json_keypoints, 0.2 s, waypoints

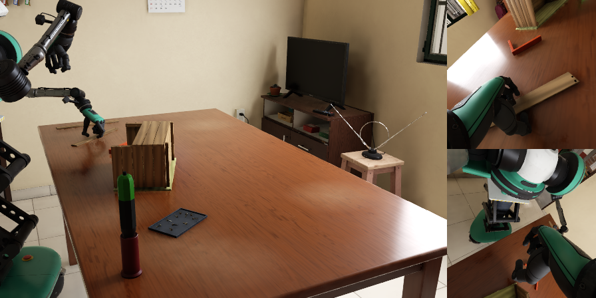R 371 -128 354, 14 -14 -98, -73 65 -20, 20, tips 16 22 106, 17 72 107, 6 43 74, -10 41 66, -21 39 60. L 380 307 -1, -9 -16 -98, -89 46 0, 26, tips 16 -19 107, 16 -75 108, 6 -44 74, -10 -40 66, -21 -39 59. Base. Camera 765 -1743 582, 10 95 -30, 99 -10 0
{"right": {"points": [353.8, -112.0, 471.6, 385.7, -141.4, 358.0, 356.5, -115.2, 350.1], "thumb": [16.5, 22.4, 106.3], "index": [16.8, 71.6, 107.2], "middle": [6.2, 43.1, 73.9], "ring": [-9.8, 40.6, 65.9], "little": [-20.9, 39.1, 59.5]}, "left": {"points": [390.4, 327.0, 117.3, 359.3, 318.0, -0.5, 399.8, 296.7, -0.7], "thumb": [16.1, -18.6, 106.7], "index": [16.2, -75.1, 107.8], "middle": [6.3, -43.5, 74.0], "ring": [-9.9, -40.0, 65.7], "little": [-21.0, -39.3, 59.1]}, "base": [0.0, 0.0, 0.000]}

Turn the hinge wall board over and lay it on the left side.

{"right": {"points": [353.8, -112.1, 471.6, 385.6, -141.4, 357.9, 356.6, -115.3, 350.1], "thumb": [16.5, 22.9, 106.3], "index": [16.8, 71.7, 107.1], "middle": [6.2, 43.1, 73.3], "ring": [-9.8, 40.8, 65.5], "little": [-20.9, 39.1, 58.9]}, "left": {"points": [390.4, 327.3, 113.8, 359.5, 318.3, -4.0, 400.1, 297.1, -4.2], "thumb": [16.0, -18.4, 106.7], "index": [15.8, -75.1, 107.7], "middle": [6.3, -43.5, 74.1], "ring": [-9.9, -39.9, 65.6], "little": [-20.7, -39.5, 58.9]}, "base": [0.2, 0.0, 0.000]}
